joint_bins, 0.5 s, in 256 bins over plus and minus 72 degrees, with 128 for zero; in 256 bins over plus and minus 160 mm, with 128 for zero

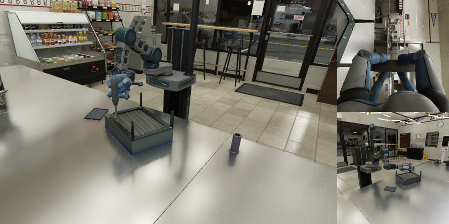R joints -4 5 53 123 -84 -59 -39, 738 205 1006, 87 49 1, 34 -61 72, 43, tips 0 -32 156, 31 0 156, 0 31 156, -30 0 155. Torso joints 579. Base. Camera 1423 970 1358, -76 -50 -41, -57 82 5

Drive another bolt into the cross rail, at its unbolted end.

127 129 125 129 130 128 131 45 128 128 128 128 128 128 128 128 128 128 128 128 128 128 128 128
